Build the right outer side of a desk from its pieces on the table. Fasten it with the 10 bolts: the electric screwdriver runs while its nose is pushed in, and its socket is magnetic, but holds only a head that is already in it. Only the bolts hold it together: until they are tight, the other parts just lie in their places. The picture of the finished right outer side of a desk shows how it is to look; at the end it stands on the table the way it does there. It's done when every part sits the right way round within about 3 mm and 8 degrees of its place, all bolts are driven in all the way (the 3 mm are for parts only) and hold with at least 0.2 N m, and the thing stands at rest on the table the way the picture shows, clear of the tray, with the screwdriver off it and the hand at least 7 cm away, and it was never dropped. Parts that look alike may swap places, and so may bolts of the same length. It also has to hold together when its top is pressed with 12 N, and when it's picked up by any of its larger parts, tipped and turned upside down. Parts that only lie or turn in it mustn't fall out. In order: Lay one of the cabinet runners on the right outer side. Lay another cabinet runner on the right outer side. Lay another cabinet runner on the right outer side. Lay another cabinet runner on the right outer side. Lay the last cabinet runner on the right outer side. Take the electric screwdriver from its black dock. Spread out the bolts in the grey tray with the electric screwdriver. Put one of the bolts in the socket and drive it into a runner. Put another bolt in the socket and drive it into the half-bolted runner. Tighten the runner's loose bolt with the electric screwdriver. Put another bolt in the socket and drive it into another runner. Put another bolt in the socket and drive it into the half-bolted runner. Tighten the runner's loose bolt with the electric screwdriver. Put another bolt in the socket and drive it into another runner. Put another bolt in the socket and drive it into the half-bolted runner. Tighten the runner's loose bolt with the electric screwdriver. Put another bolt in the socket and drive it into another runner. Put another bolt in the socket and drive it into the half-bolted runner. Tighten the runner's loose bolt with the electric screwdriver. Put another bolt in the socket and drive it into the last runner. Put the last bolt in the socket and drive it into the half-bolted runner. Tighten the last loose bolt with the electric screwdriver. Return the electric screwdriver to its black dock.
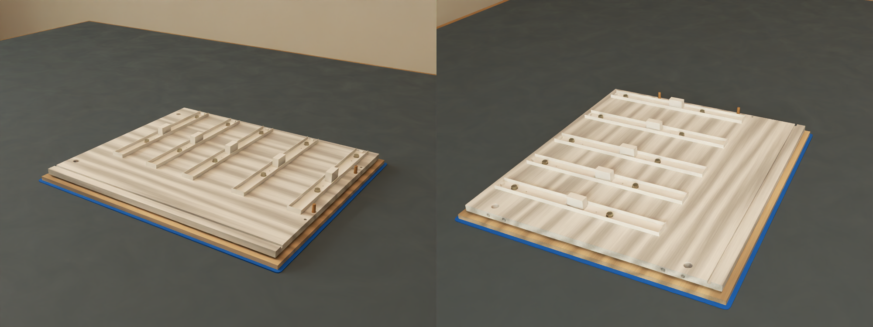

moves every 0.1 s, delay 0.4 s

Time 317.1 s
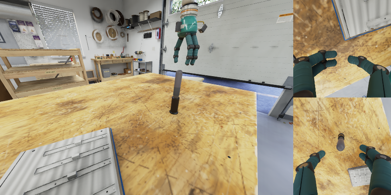C524 R539509364500600500526500403103t500439648i512559649m488560648e599446320 L431557223501600498600499507023t500521630i512481630m488481630e394488159 E455525

hold
hold
hold
hold
hold
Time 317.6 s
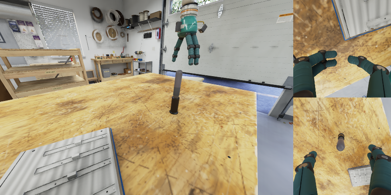C524 R539509364500600500526500403126t500425646i512574647m488574647e599446320 L431557223501600498600499507023t500521630i512481630m488481630e394488159 E455525

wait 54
Rt500502500i500498500m500498500
R500501500t500505500i500495500m500495500
Ri500495500
Rt500504500i500496500m500496500
Rt500504501i500497501m500497501
R499500500t500512503i500491502m500491502
Rt500519503i500485503m500486503
R500501501t500523503i500482503m500483503
R500502501t500525500i500480501m500480501
R499503502t500515499i500487500m500487500
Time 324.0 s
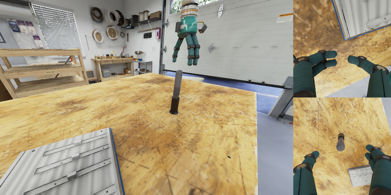C524 R539510364500600500526500403117t500433646i512567647m488567648e599446320 L431557223501600498600499507023t500521630i512481630m488481630e394488159 E455525

R498504502t500514496i500488498m500487498
R498506502t500509496i500491497m500491497e497497501
R499508502t500517493i500483495m500483495
R498511503t500492499i500500498m500500498
R498520502t500492501i500499500m500498500
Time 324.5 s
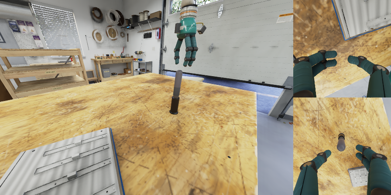C524 R538510365500600500526500403062t500464649i512542650m488543650e598447320 L431557223501600498600499507023t500521630i512481630m488481630e394488159 E455525

R498523502t500486502i500508501m500507501
R499527501m500505500
R499530500
R500532500
R500532500
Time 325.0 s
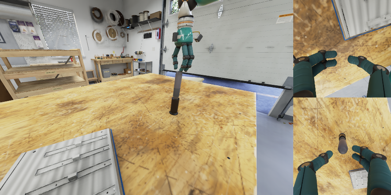C524 R537518366501600499526499403050t500466645i512533646m488533647e596448322 L431558223501600498600499507023t500521630i512481630m488481630e395488159 E455525

R500530499i500501500
R500525499e495502504
R501520499
R500513499
R501506500
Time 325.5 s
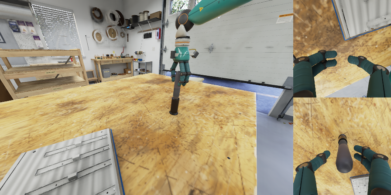C524 R537535366500600499526499403060t500461646i512537647m488538647e594451324 L431558223501600498600499507023t500521630i512481630m488481630e395488159 E455525

hold
hold
hold
hold
hold
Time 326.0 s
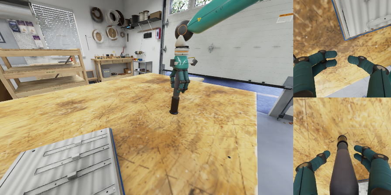C524 R537542366500600500526499403060t500461646i512538647m488538647e592452325 L431557223501600498600499507023t500521630i512481630m488481630e395487159 E455525

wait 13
Rt500503500i500497500m500497500
R500501500t500505499i500496499
R501503501t500514497i500490498m500490498
R501503501t500522495i500483497m500483497
R500503500t500527491i500478495m500477495
R500502500t500494503i500502502m500502502
Rt500486504i500509503
R500502500t500485504i500510503m500510503
R500502501t500494501i500504501m500504501
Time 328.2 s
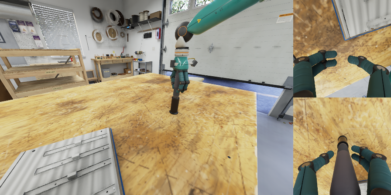C524 R538543366500600500526500403036t500475643i512528645m488528645e592452326 L431557223501600498600499507023t500521630i512481630m488481630e395488159 E455525

Rt500499500i500501500m500501500
Rt500502499m500499499
hold
Rt500501500
hold
